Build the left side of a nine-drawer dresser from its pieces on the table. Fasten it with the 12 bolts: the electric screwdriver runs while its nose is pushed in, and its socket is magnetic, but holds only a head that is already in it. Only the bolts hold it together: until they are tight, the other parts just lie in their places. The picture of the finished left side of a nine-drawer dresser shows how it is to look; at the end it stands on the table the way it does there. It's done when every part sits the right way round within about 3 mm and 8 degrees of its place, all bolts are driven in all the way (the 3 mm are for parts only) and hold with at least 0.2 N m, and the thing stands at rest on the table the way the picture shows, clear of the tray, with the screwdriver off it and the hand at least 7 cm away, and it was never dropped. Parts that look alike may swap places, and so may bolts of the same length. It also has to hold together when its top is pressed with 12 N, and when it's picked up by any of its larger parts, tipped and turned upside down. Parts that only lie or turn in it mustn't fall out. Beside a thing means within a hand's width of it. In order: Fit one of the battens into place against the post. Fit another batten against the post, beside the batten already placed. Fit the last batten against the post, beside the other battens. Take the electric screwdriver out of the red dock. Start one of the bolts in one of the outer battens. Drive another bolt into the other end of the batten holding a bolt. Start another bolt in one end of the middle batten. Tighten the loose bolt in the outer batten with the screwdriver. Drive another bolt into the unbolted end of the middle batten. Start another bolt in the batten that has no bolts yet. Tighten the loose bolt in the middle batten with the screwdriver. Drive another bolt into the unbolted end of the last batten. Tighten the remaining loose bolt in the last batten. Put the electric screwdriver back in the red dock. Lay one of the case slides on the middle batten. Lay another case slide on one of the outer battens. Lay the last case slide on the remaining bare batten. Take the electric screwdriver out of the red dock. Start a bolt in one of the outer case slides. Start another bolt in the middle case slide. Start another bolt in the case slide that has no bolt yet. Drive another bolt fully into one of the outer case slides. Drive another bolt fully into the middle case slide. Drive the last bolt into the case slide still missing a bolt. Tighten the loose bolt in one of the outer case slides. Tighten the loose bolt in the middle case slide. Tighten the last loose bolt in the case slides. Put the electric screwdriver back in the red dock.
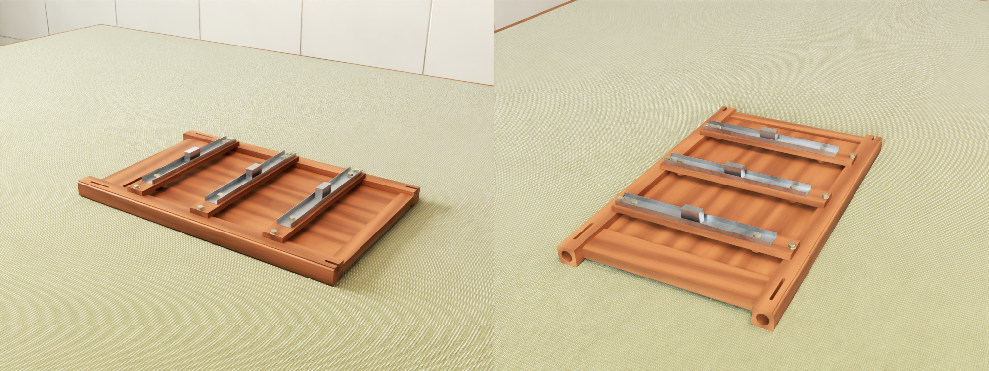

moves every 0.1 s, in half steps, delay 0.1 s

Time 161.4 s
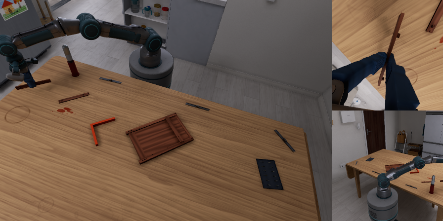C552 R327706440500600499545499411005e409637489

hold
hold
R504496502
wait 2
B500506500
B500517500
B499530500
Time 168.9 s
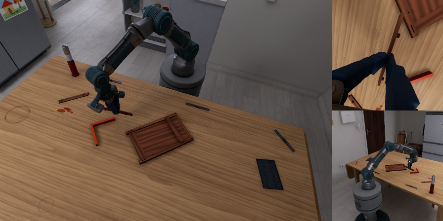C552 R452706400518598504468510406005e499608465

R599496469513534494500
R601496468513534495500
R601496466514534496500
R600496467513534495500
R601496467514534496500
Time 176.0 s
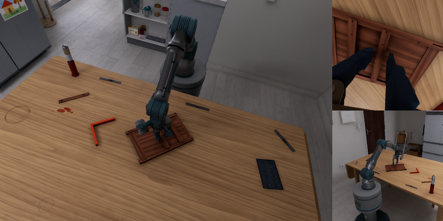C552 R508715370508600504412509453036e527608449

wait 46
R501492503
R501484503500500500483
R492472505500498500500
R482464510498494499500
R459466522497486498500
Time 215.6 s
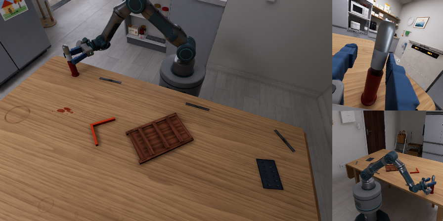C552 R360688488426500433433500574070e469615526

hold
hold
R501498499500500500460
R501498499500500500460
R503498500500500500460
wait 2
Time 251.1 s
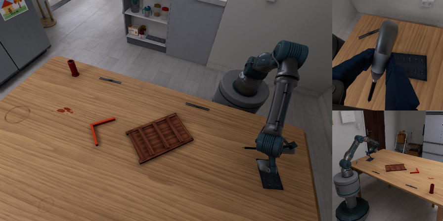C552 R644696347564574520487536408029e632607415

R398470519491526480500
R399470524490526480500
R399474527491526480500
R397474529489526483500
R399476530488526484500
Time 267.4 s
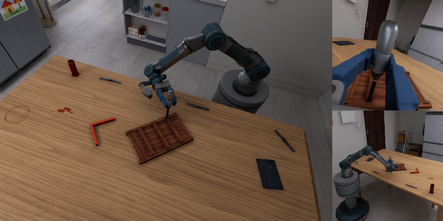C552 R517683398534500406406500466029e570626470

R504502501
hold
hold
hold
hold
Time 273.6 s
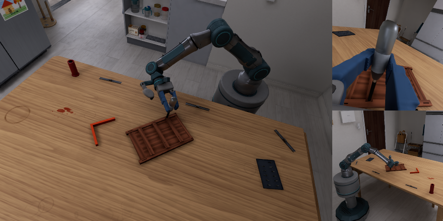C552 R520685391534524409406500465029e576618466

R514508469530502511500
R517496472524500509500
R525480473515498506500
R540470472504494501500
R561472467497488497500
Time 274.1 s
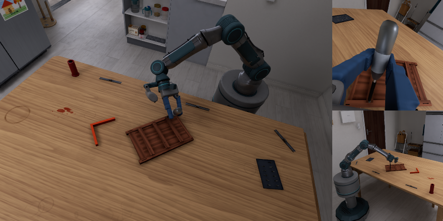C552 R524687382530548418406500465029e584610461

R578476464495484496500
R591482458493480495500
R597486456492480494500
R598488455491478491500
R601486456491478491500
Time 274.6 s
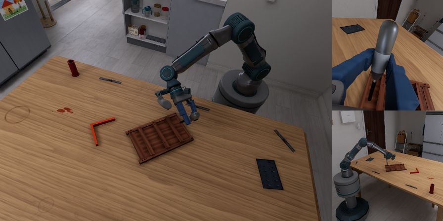C552 R545682371543543421412501452029e592605455

R600486456491478492500
R600486457493478493500
R597488458493478493500
R595486456492480491500
R595486456492480491500
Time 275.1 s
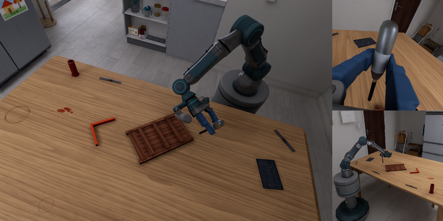C552 R571680359561534429424503436029e598603447

R594486455492480493500
R594490454493478493500
R595492453493478490500
R591490452493480490500
R590488452492480491500
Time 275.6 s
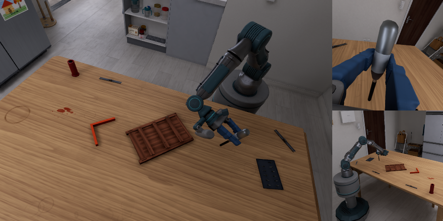C552 R597678346576525440438503422029e604605436

R591488454494480492500
R590490454494480492500
R590490454493480490500
R590492455494480490500
R588492456494480490500
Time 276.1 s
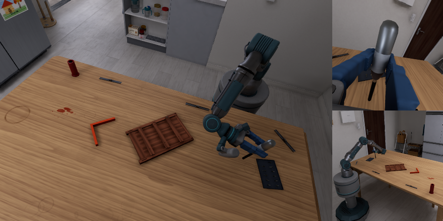C552 R621676333588515455454502411029e610610423

R587492456494482492500
R587492454494482492500
R584492451496482489500
R579494453496482489500
R569500459495484491500
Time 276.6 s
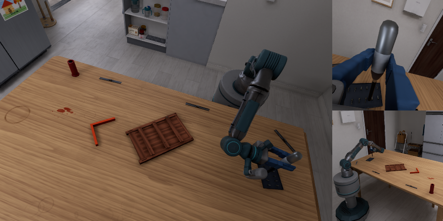C552 R644674320596505472472501404029e618619410

R554512471497488495500
R537526481499492496500
R517536491499496496500
R504536497
R498528502
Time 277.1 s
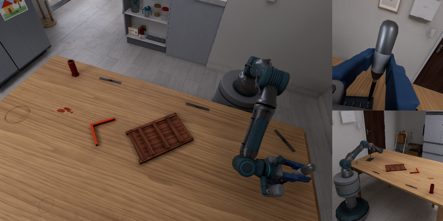C552 R657680312599499483483500401029e623631399

R500516502
R500504502
hold
hold
hold
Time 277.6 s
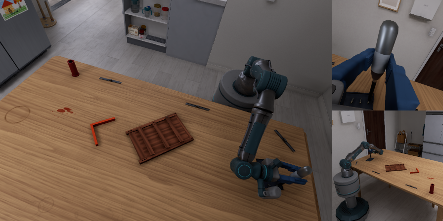C552 R657685312598499482482500402029e622634398

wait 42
R500498502
R498502502
R499506504
R497508505
R499508504
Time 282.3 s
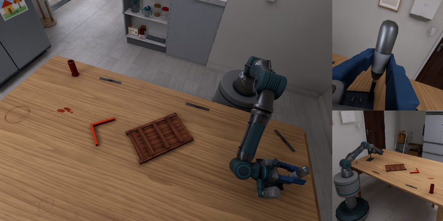C552 R657686312598499482482500402029e622634398

R498504502
R500502502
R500500502500504502500
R501500504500512500500
R501498506500524500500
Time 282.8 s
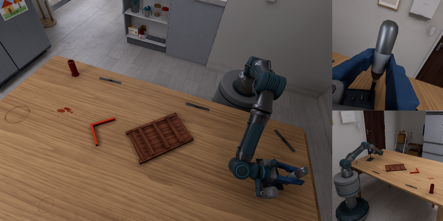C552 R656688312598499480480500402029e622635398

R501498506500536500500
R502498508501544502500
R500498506501548502500
R498498501502550499500
R496498493502552499500
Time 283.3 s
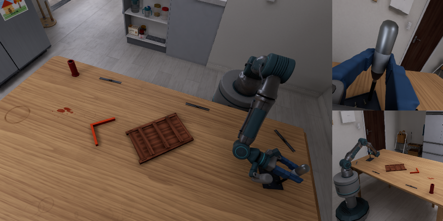C552 R656688313583499445445500417029e625619407

R495498486501554502500
R495498486501550501500
R497498489500540500500
R497496490500528500500
R499496494500514500500
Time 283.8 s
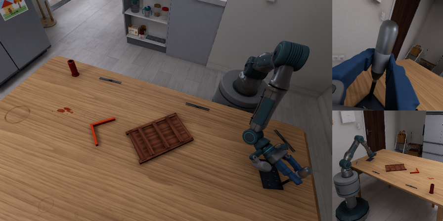C552 R654688310552500415415500448029e634608414

R501494498
R500488500498502499500
R503480502497500501500
R506468506498494504500
R515466506498486508500
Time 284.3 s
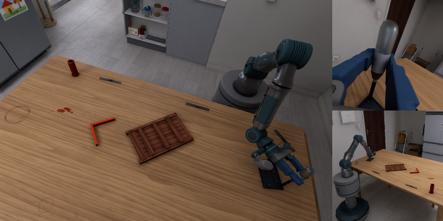C552 R655686309549500413413499451029e637606415

R525472508497474517500
R535486513496462527500
R539496519494456530500
R542502523494454531500
R540506528492452530500
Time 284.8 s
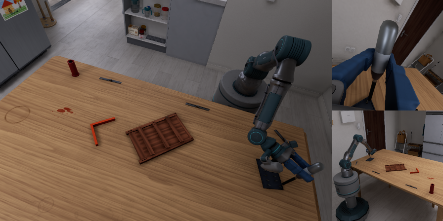C552 R663682312572510431434481428029e635604417

R538508534492452532500
R533510539492452531500
R530512540492452529500
R525516541491452530500
R519518541490452529500
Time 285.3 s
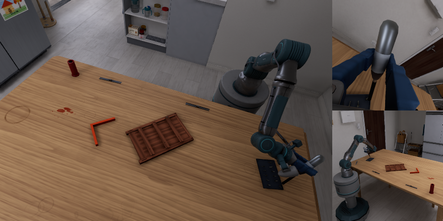C552 R672685321589529466479461410029e635606415

R512518545491452529500
R506520547490452528500
R501520548490452528500
R495522547489452528500
R491524546490452529500
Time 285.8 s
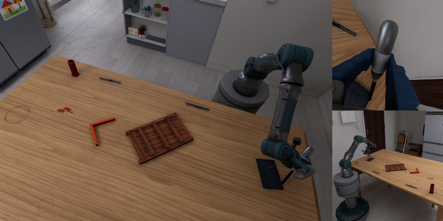C552 R674692333585552502531453417029e638609412

R486524547489450529500
R481524544490450528500
R476522541490450527500
R468520537489452527500
R465516534489450527500
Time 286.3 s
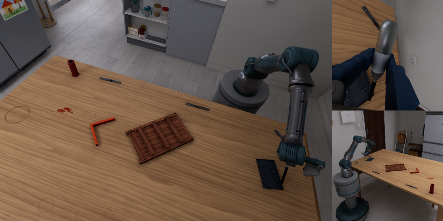C552 R669699344561573530574460446029e643610410

R461512529491450528500
R459512526491450528500
R455512522491450529500
R453512518491450529500
R452510514492450528500
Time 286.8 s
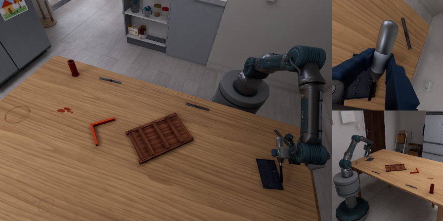C552 R658704351523588542597479490029e649608410

R450506509492450529500
R450502502491452530500
R452498500492450529500
R454494496494450529500
R454490491494452532500
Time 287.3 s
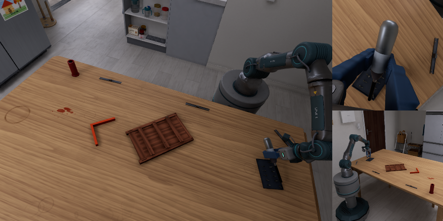C552 R645706352481591537593505535029e656605413

R457488488495452533500
R459486484494452531500
R461482479495452533500
R466484478495456532500
R477496478495464526500
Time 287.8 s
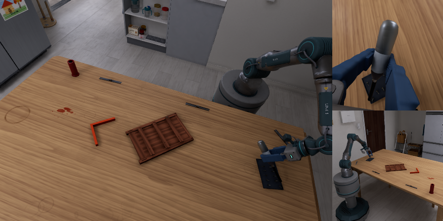C552 R633703347443581516564532570029e662601418

R488508484496474517500
R497516492499486508500
R499514498
R500506500
R500500503
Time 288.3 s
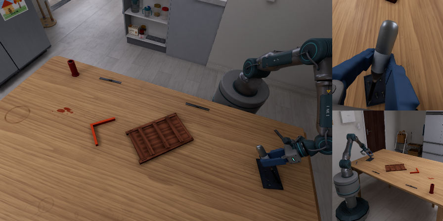C552 R631706343433574505548539579029e664602417

hold
hold
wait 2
R500496503498500501500
hold
hold
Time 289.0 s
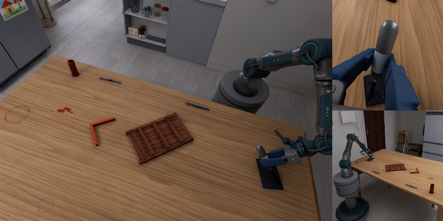C552 R631706343433574504548539578029e665602417

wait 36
R501496502502502499500
R504500499504504495500
R508506497505506494500
R509510499504506495500
R509510499502504496500
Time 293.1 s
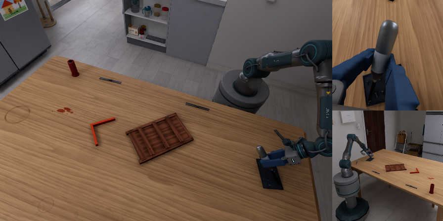C552 R632707343435576508551536578029e664604415

R506506501
R504502499
R503500498
R504498495
R503498498
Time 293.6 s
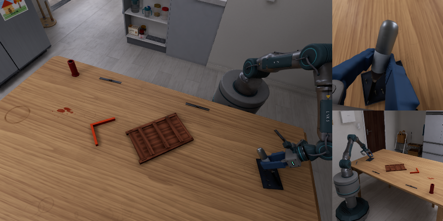C552 R634710342437577510553534578029e665606413

R502498499
hold
R501500502499500498500
R502506506494504495500
R503514508488506491500
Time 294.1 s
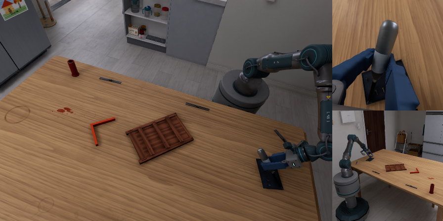C552 R634710341437577510554534577029e665606413

R503516508487506490500
R503518508488506489500
R503518507488506489500
R505514509491508486500
R505506509504510483500
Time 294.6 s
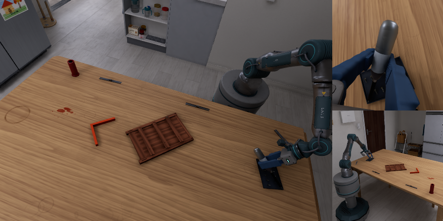C552 R635715343445584503561537570029e663603416

R505500506513512478500
R505498506518512475500
R506496506519512476500
R507496507518514476500
R507496507519514477500
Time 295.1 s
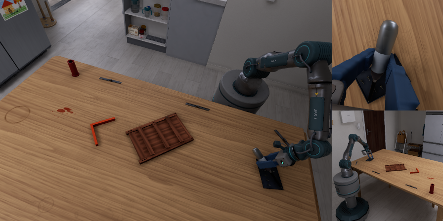C552 R636716345464592517574516566029e658605414

R506494505518512476500
R506494505519512477500
R506494505518512476500
R506494505519512474500
R505494503520512475500
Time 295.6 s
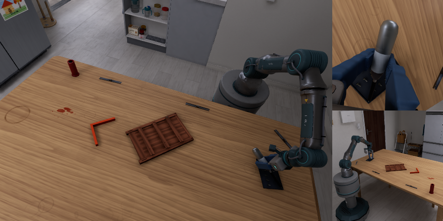C552 R638715346489593536581488557029e651611407

R505492503519512477500
R506492506519512476500
R506494506518512476500
R505494503519512476500
R504492502517510479500
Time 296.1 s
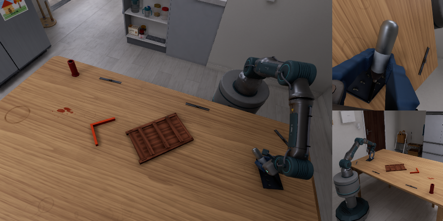C552 R640714346515585551580460544029e643621400

R501496503508506486500
R501500503
hold
R502498501499500502500
hold
